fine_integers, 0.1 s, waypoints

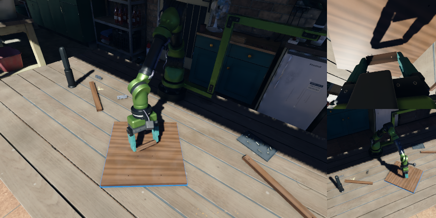R 435 147 63, 7 18 -98, -92 39 0, 84. Camera 792 431 593, -67 -40 -62, -57 82 8
43452,14711,6329,-16473,24749,1662,8420

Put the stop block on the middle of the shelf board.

44111,15166,6329,-15944,26387,563,7833
